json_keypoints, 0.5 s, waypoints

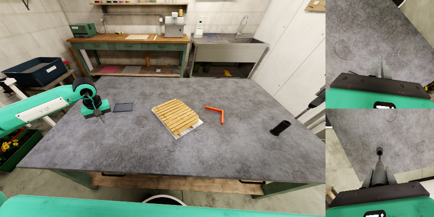R 568 -710 298, 0 -1 -100, 100 -7 0, 34. L 486 329 152, 0 0 -100, -50 87 0, 9. Base. Camera 137 3 598, 72 4 -69, 5 -100 0
{"right": {"points": [567.3, -709.1, 417.9, 540.7, -707.7, 297.8, 594.9, -711.7, 298.0]}, "left": {"points": [485.8, 328.7, 272.3, 478.5, 341.8, 152.3, 493.0, 316.3, 152.2]}, "base": [0.0, 0.0, 0.000]}

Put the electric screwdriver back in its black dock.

{"right": {"points": [569.4, -693.3, 336.7, 547.8, -692.2, 216.5, 592.2, -695.4, 216.8]}, "left": {"points": [485.7, 328.9, 272.4, 478.2, 341.9, 152.4, 493.0, 316.2, 152.4]}}
